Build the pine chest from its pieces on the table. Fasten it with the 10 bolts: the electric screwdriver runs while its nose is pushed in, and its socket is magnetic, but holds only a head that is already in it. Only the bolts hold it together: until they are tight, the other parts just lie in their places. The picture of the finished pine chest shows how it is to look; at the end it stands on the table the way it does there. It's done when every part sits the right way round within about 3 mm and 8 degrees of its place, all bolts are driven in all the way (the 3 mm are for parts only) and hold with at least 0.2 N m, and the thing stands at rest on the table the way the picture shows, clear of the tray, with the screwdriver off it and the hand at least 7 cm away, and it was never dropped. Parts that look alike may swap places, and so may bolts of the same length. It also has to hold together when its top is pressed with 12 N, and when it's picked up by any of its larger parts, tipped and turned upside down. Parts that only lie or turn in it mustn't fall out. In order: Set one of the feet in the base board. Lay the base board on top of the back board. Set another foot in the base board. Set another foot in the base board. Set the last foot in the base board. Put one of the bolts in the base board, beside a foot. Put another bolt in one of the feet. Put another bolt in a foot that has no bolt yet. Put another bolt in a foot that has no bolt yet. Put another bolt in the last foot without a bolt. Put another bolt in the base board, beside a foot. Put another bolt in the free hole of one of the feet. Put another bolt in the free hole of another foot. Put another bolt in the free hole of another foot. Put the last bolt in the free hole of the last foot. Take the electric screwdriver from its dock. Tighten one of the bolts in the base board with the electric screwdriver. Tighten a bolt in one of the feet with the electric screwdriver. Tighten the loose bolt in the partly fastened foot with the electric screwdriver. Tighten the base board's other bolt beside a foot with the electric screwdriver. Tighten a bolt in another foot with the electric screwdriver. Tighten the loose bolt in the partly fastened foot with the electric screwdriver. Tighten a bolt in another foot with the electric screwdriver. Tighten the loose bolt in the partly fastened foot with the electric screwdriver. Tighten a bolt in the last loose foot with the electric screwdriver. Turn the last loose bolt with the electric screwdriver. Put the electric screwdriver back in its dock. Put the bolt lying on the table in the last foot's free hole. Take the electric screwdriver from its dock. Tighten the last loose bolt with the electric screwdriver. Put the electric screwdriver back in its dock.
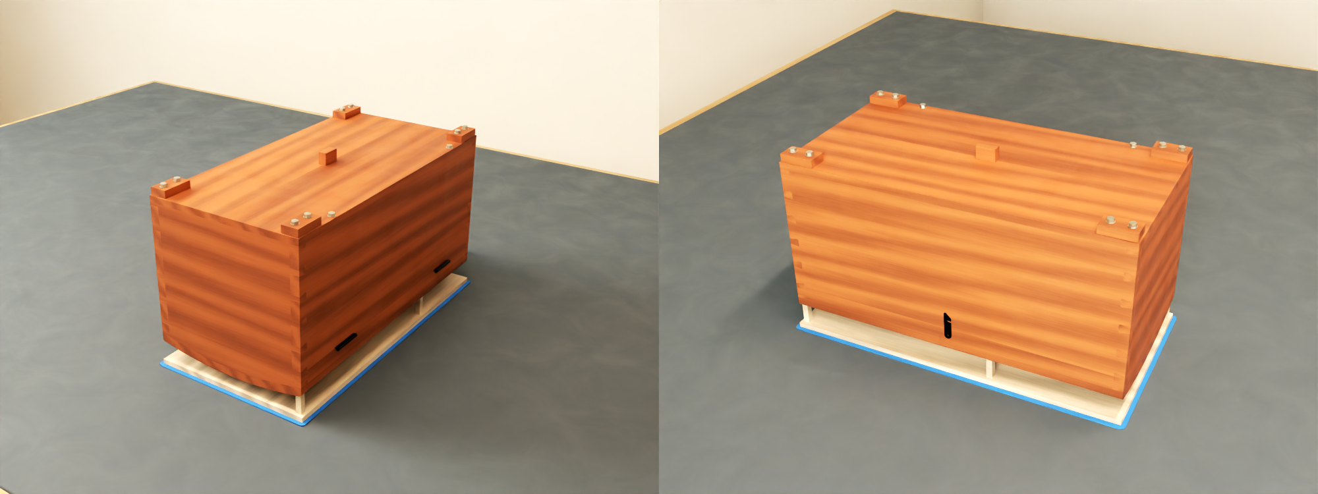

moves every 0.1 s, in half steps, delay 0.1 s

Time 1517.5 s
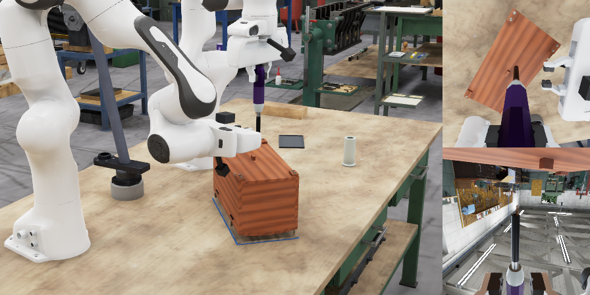C519 R515620640568507573427501568025e404526615 L524590650500600500431500427028e486527763

hold
hold
hold
hold
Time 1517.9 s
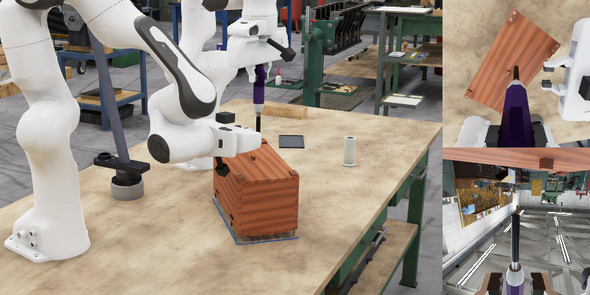C519 R515620640568507573427501568025e404526615 L524590650500600500431500427028e486527763

hold
hold
hold
hold
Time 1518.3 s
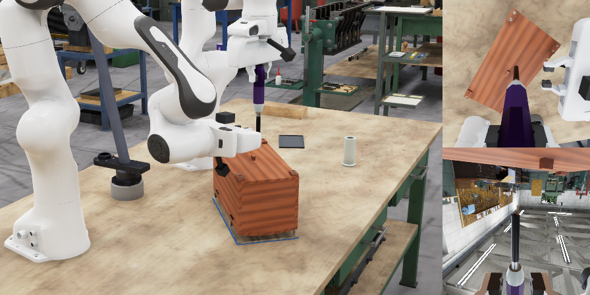C519 R515620640568507573427501568025e404526615 L524590650500600500431500427028e486527763

hold
hold
hold
hold
